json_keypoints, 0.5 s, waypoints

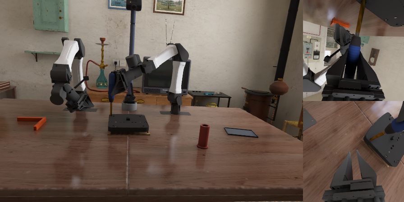R 270 -201 86, -32 58 -75, 52 77 38, 18. L 283 -96 158, 46 -80 -39, 87 50 0, 30. Camera 1360 -9 386, -97 11 -23, 10 99 7
{"right": {"points": [307.6, -270.1, 176.6, 259.7, -215.4, 79.3, 279.4, -186.0, 93.6]}, "left": {"points": [228.4, -0.2, 205.1, 304.8, -83.6, 157.8, 261.5, -108.4, 157.9]}}

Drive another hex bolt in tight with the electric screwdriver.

{"right": {"points": [307.7, -270.0, 176.7, 259.7, -215.4, 79.3, 279.4, -186.0, 93.6]}, "left": {"points": [228.4, -0.2, 205.1, 300.4, -86.1, 157.8, 265.8, -105.9, 157.9]}}
